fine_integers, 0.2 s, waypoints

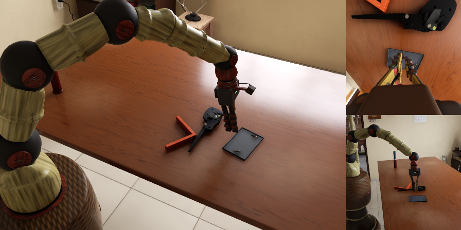R 733 -68 74, 10 -19 -98, 85 53 -1, 8. Base. Camera 56 -720 901, 41 64 -65, 84 -54 0
73337,-6797,7415,14272,25873,-1734,845,0,0,0

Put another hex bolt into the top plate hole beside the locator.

73222,-2302,8594,12992,23271,-3771,626,42,-22,-6
